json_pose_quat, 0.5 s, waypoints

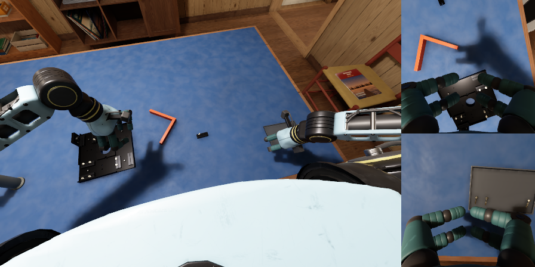R 279 -357 800, 22 1 -98, 5 -100 0, 6, tips 19 -11 109, 19 11 109, -19 11 109, -19 -11 109. L 377 174 910, -6 -20 -98, -95 32 0, 26, tips 19 21 109, 19 -21 109, -19 -21 109, -19 21 109. Base. Camera 113 -14 1367, 43 -10 -90, -22 -97 0
{"right": {"position": [0.279, -0.357, 0.800], "rotation": [0.004, -0.993, -0.023, -0.111], "gripper": 0.006, "thumb": [0.019, -0.011, 0.109], "index": [0.019, 0.011, 0.109], "middle": [-0.019, 0.011, 0.109], "ring": [-0.019, -0.011, 0.109]}, "left": {"position": [0.377, 0.174, 0.910], "rotation": [0.084, 0.579, -0.809, 0.061], "gripper": 0.026, "thumb": [0.019, 0.021, 0.109], "index": [0.019, -0.021, 0.109], "middle": [-0.019, -0.021, 0.109], "ring": [-0.019, 0.021, 0.109]}, "base": [0.000, 0.000, 0.000]}

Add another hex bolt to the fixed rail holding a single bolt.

{"right": {"position": [0.274, -0.371, 0.801], "rotation": [-0.008, -0.993, 0.055, -0.103], "thumb": [0.019, -0.011, 0.110]}, "left": {"thumb": [0.019, 0.020, 0.109], "ring": [-0.019, 0.022, 0.109]}}
